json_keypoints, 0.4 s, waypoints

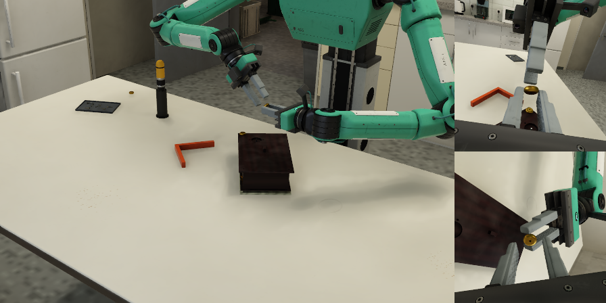R 467 -7 236, 13 75 -65, 11 64 76, 34. L 472 27 210, -17 -98 -9, -99 17 0, 19. Base. Camera 1791 862 860, -71 -53 -45, -60 80 1
{"right": {"points": [452.5, -97.1, 313.3, 464.4, -24.0, 215.2, 470.6, 10.4, 256.3]}, "left": {"points": [492.1, 144.4, 220.7, 452.8, 29.8, 210.0, 491.3, 23.3, 209.9]}, "base": [0.0, 0.0, 0.000]}

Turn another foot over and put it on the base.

{"right": {"points": [456.8, -78.3, 298.4, 468.7, -5.1, 200.3, 474.9, 29.2, 241.4]}, "left": {"points": [492.2, 144.6, 220.6, 462.3, 28.4, 209.9, 482.0, 25.1, 209.8]}}
